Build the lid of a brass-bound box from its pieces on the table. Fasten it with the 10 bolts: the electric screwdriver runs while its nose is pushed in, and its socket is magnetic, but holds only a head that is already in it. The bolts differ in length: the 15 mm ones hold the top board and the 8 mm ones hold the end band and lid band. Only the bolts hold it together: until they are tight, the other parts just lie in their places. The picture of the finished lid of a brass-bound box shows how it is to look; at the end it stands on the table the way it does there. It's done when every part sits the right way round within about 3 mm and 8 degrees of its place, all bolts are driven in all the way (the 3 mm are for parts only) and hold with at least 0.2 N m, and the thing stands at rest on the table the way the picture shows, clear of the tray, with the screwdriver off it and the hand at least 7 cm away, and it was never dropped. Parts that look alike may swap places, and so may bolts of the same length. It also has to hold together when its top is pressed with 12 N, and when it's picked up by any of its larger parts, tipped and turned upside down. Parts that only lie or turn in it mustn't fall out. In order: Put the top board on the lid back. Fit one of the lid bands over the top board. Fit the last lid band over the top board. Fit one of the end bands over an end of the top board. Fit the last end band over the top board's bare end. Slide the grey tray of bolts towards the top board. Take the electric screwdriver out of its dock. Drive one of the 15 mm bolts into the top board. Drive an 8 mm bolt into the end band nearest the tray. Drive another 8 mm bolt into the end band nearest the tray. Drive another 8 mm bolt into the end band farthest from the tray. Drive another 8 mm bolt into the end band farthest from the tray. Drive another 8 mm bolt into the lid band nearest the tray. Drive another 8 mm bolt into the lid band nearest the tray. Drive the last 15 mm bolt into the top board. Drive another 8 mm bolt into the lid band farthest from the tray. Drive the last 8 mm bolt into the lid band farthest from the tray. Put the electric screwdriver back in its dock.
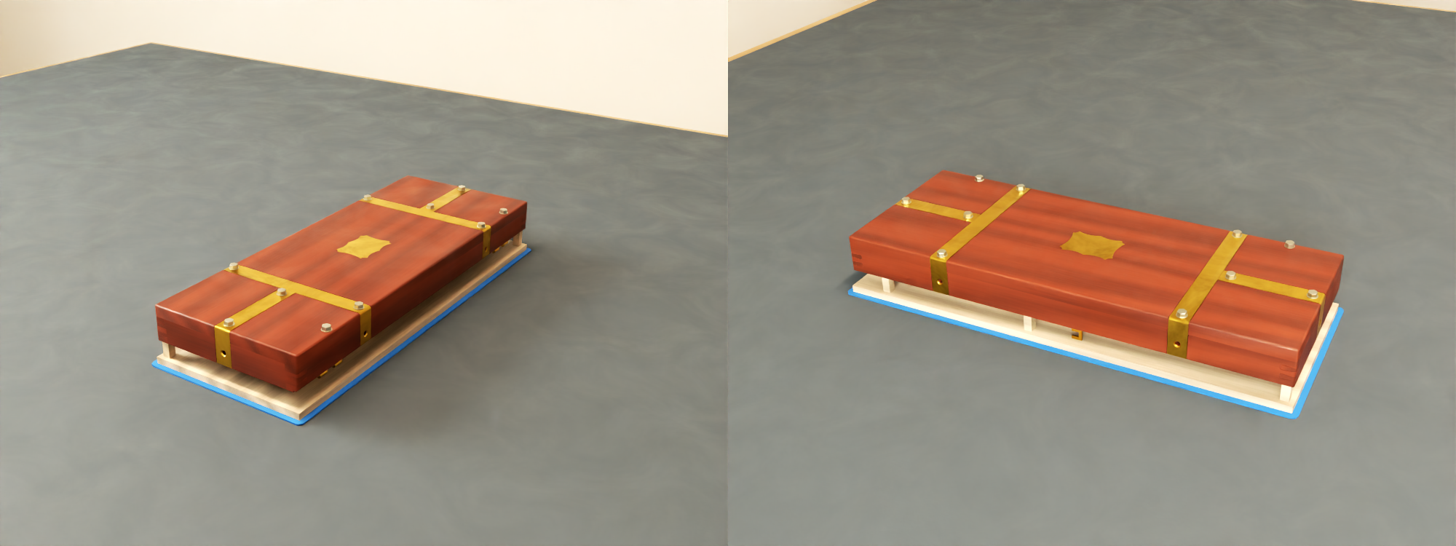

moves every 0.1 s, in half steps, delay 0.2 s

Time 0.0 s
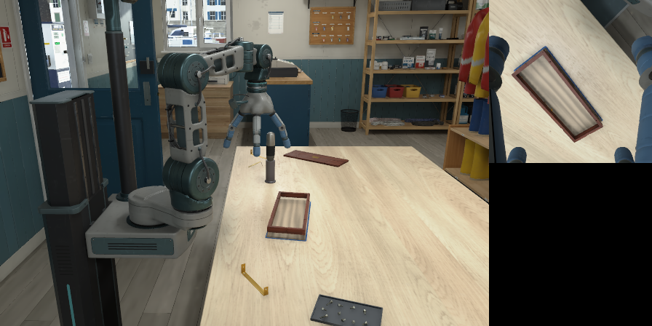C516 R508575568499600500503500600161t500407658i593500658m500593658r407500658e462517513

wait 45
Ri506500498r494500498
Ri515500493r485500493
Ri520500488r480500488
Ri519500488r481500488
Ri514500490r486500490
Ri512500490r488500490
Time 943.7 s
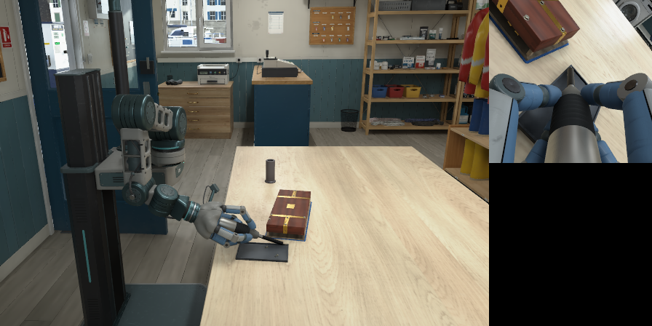C516 R500634532590543505505502400023t500474655i528500656m500516656r485500656e424544533

R472494496t499526486i463491476m492471480r537490471
R482496498t499526486i463491476m492471480r537490471
Rt499526486i463491476m492471480r536490472
Rt499526486i463491476m492471480r536490472
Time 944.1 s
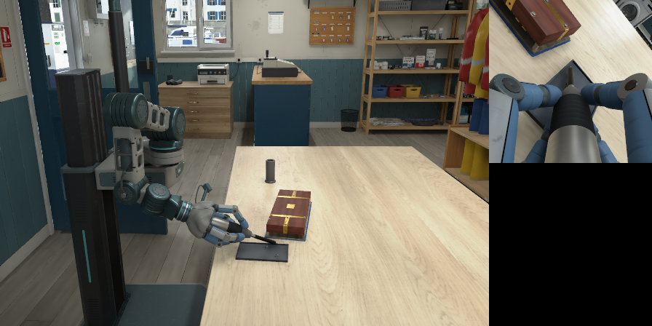C516 R494633531590542505505502400023t500474655i528500656m500516656r485500656e419543533

Rt499526486i463491476m492471480r537490472
Rt499526486i463491476m492471480r537490471
Rt499526486i463491476m492471480r537490471
Rt499526486i462491476m492471480r536490472
Rt499526486i462491476m492471480r536490472
Rt499526486i462491476m492471480r536490472
Rt499526486i462491476m492471480r537490471
Rt499526486i462491476m492471480r537490471
Rt499526486i462491476m492471480r536490472
Rt499526486i462491476m492471480r536490472
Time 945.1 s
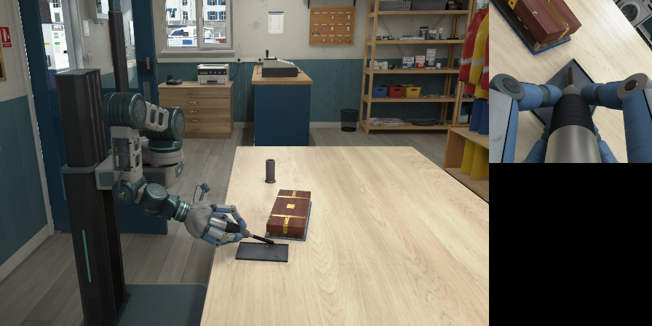C516 R493633531590542505505502400023t500474655i528500656m500516656r485500656e418543533

Rt499526486i462491476m492471480r536490472
Rt499526486i462491476m492471480r537490471
Rt499526486i462491476m492471480r537490471
Rt499526486i462491476m492471480r536490472
Rt499526486i462491476m492471480r536490472
Rt499526486i462491476m492471480r536490472
Rt499526486i462491476m492471480r537490471
Rt499526486i462491476m492471480r537490471
Rt499526486i462491476m492471480r536490472
Rt499526486i462491476m492471480r536490472
Rt499526486i462491476m492471480r536490472
Rt499526486i462491476m492471480r537490471
Rt499526486i462491476m492471480r537490471
Rt499526486i462491476m492471480r536490472
Rt499526486i462491476m492471480r536490472
Rt499526486i462491476m492471480r536490472
Rt499526486i462491476m492471480r537490471
Rt499526486i462491476m492471480r537490471
Rt499526486i462491476m492471480r536490472
Rt499526486i462491476m492471480r536490472
Rt499526486i462491476m492471480r536490472
Rt499526486i462491476m492471480r537490471
Rt499526486i462491476m492471480r537490471
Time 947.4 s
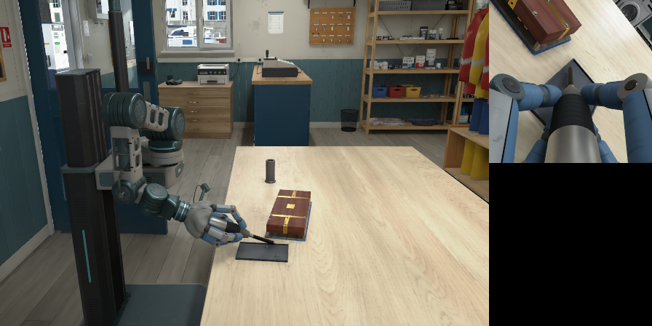C516 R493633531590542505505502400023t500474655i528500656m500516656r485500656e418543533

Rt499526486i462491476m492471480r536490472
Rt499526486i462491476m492471480r536490472
Rt499526486i462491476m492471480r536490472
Rt499526486i462491475m492471480r537490471
Rt499526486i462491475m492471480r537490471
Rt499526486i462491476m492471480r536490472
Rt499526486i462491476m492471480r536490472
Rt499526486i462491476m492471480r536490472
Rt499526486i462491475m492471480r537490471
Rt499526486i462491475m492471480r537490471
Rt499526486i462491476m492471480r536490472
Rt499526486i462491476m492471480r536490472
Rt499526486i462491476m492471480r536490472
Rt499526486i462491475m492471480r537490471
R501480499498498507500t499526486i462491475m492471480r537490471
R509452497496496520500t499526486i462491476m492471480r536490472
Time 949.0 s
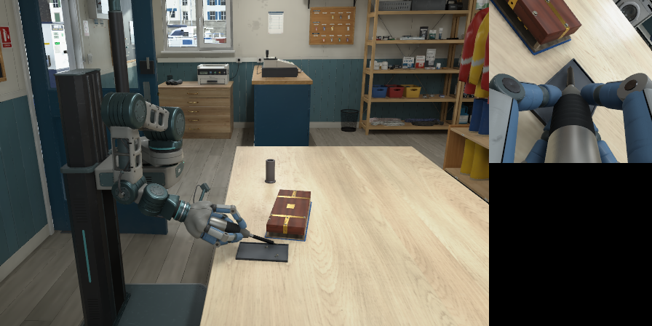C516 R493633531590542505505502400023t500474655i528500656m500516656r485500656e418543533

R517424498495492532500t499526486i462491475m492471480r536490472
R527404500493490539500t499526486i462491476m492471480r536490472
R531402510493488542500t499526486i462491475m492471480r537490471
R536416527491488541500t499526486i462491475m492471480r537490471
